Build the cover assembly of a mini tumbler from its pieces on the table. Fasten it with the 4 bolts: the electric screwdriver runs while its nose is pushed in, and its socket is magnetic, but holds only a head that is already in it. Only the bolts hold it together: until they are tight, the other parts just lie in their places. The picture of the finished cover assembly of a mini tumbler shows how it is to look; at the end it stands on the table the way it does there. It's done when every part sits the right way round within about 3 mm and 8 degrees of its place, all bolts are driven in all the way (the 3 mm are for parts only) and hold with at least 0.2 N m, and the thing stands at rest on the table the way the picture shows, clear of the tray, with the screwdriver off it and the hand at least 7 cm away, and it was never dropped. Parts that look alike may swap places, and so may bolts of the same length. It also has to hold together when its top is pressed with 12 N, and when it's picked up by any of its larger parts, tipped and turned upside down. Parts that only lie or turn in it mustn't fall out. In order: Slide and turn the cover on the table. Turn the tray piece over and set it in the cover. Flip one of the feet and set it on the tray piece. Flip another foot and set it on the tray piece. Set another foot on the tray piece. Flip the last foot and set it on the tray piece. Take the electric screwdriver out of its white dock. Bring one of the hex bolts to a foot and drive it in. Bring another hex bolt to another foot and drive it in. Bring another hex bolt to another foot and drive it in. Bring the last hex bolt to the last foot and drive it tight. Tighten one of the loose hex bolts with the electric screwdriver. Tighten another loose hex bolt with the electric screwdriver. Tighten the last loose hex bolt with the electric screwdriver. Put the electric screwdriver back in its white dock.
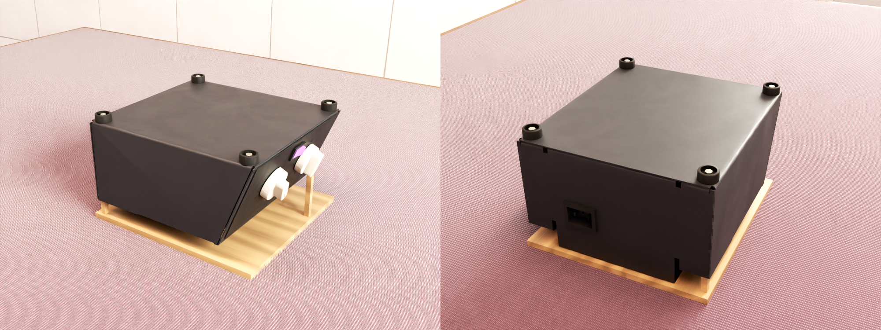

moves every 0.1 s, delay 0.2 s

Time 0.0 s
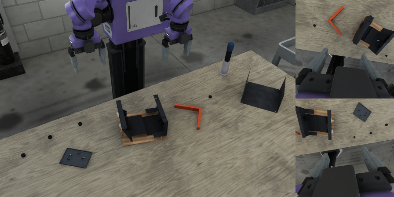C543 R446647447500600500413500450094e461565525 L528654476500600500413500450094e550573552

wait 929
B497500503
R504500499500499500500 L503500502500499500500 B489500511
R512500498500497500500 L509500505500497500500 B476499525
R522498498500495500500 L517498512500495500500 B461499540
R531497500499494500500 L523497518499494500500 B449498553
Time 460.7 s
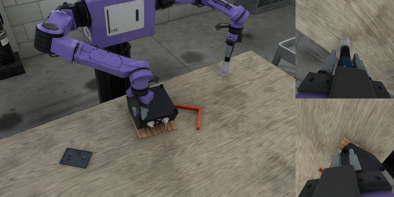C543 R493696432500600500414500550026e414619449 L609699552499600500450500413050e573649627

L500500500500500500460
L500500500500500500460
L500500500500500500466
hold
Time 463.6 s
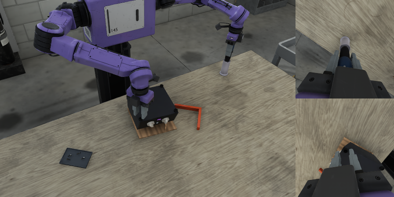C543 R493695432500600500414500550026e414618449 L609697552499600500450500413034e573649627

hold
hold
hold
hold
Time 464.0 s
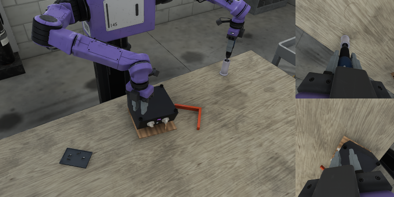C543 R492689432500600500414500550026e414612449 L609691552499600500450500413034e573642627

hold
L499498500
hold
hold
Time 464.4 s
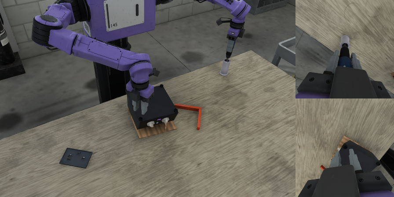C543 R493689432500600500414500550026e414612449 L609691552499600500450500413034e573642627

hold
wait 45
R499500500500500499503
R496502498500501500500
R491504496500502500493
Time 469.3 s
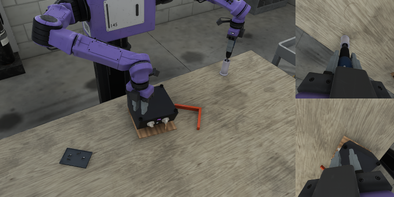C543 R493689432500600500414500550026e414612449 L609691552499600500450500413034e573642627

R482509491499505500500
R472514486499508500494
R461519480499511500500e471508500
R452523476499513501496
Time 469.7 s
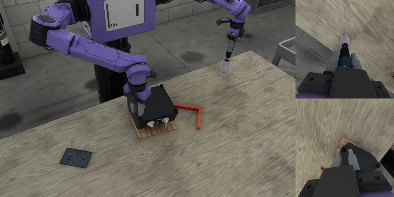C543 R489691431500600500415500553017e412612449 L609691552499600500450500413034e573642627

R448525474499515501500e464513502
R446526474499516501500
R447526474499516501500
R447525473499516501500e471512506
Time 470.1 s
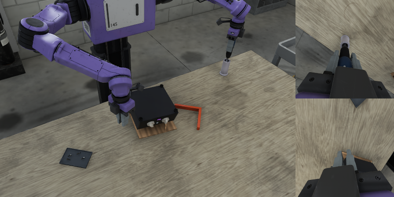C543 R473699422499600499425500566013e401615450 L609691552499600500450500413034e573642627

R447525473499516501500
R447525473499516501503
R448526473499515501500
R449525474499515502495e484513506
